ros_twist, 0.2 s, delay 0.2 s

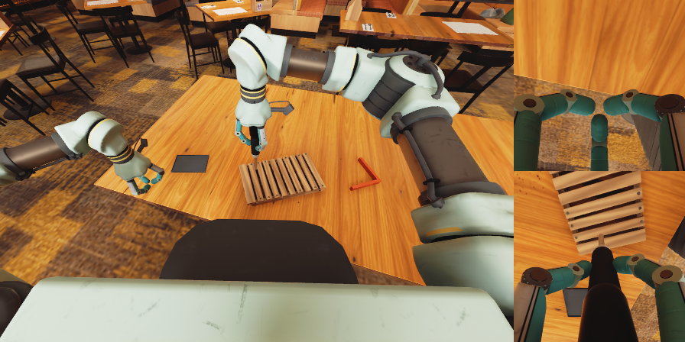R 484 20 225, 1 0 -100, -87 50 -1, 22, tips 0 -17 146, 22 12 146, -13 7 146. L 403 381 90, 0 0 -100, 47 -88 0, 11, tips 0 14 132, 12 -7 132, -12 -7 132. Base. Camera 100 4 602, 58 1 -81, 2 -100 0

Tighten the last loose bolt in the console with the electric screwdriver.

right_twist: {linear: {x: -0.140, y: -0.018, z: -0.035}, angular: {x: 0.00, y: 0.00, z: 0.00}}
right_gripper: {position: 0.006}
right_thumb: {thumb_x: 0.000, thumb_y: 0.000, thumb_z: 0.000}
right_index: {index_x: 0.000, index_y: 0.000, index_z: 0.000}
right_middle: {middle_x: 0.000, middle_y: 0.000, middle_z: 0.000}
left_twist: {linear: {x: 0.000, y: 0.000, z: 0.000}, angular: {x: 0.00, y: 0.00, z: 0.00}}
left_gripper: {position: 0.011}
left_thumb: {thumb_x: 0.000, thumb_y: 0.000, thumb_z: 0.000}
left_index: {index_x: 0.000, index_y: 0.000, index_z: 0.000}
left_middle: {middle_x: 0.000, middle_y: 0.000, middle_z: 0.000}
cmd_vel: {linear: {x: 0.000, y: 0.000}, angular: {z: 0.00}}
